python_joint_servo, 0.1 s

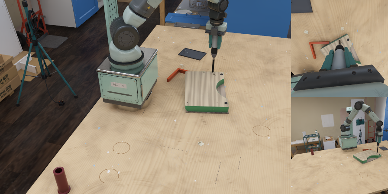R joints -31 37 16 106 -14 38 149, 347 302 962, 1 3 -100, 100 -8 0, 32. Camera 557 -1236 1749, -30 76 -58, 94 34 -5
arm.servo_j([-0.542, 0.641, 0.284, 1.846, -0.246, 0.667, 2.608])
arm.gripper.move(0.032)

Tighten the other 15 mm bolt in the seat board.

arm.servo_j([-0.543, 0.642, 0.282, 1.846, -0.246, 0.665, 2.608])
arm.gripper.move(0.000)
